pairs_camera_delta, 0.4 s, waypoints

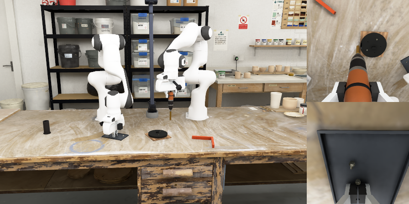R -250 214 1664, 0 97 24, 41 -22 88, 2. L 110 -42 1625, 1 97 24, -89 11 -45, 32. Camera 618, 0 -97 -24

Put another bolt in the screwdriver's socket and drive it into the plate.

R: position x=+0 y=-5 z=-1 grip=-2 | L: position x=+0 y=-1 z=+0 grip=-32
